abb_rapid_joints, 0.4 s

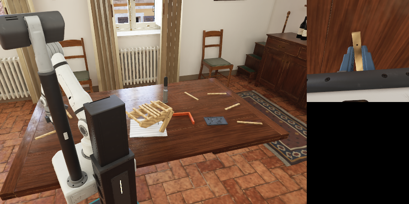R joints -18 31 126 0 23 103, 459 128 43, 0 0 -100, -100 -8 0, 15. Torso joints 455. Base. Camera -782 227 874, 70 -50 -50, -58 -82 0
MoveAbsJ [-17.8,30.5,125.9,0.2,23.3,103.0], vmax, fine, tool0;
g_MoveTo 15.0;
Set_torso [455.0];
Set_base [0.0,0.0,0.0];

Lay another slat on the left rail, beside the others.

MoveAbsJ [-9.0,21.0,125.7,-0.7,33.5,86.3], vmax, fine, tool0;
g_MoveTo 11.0;
